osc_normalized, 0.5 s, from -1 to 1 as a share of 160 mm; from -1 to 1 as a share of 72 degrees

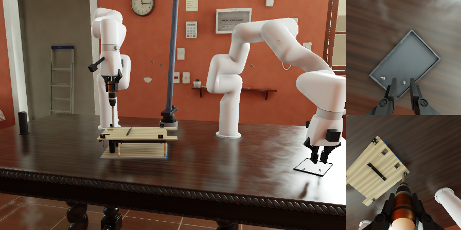R 350 -170 267, 1 1 -100, -47 -88 -1, 34. L 463 658 55, -16 -5 -99, -28 96 0, 26. Camera 1505 368 386, -96 -22 -19, -22 97 1

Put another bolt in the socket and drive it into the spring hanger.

[-0.007, -0.010, 0.148, 0.000, 0.000, 0.000, 0.47, 0.000, 0.000, 0.000, 0.000, 0.000, 0.000, 0.42]
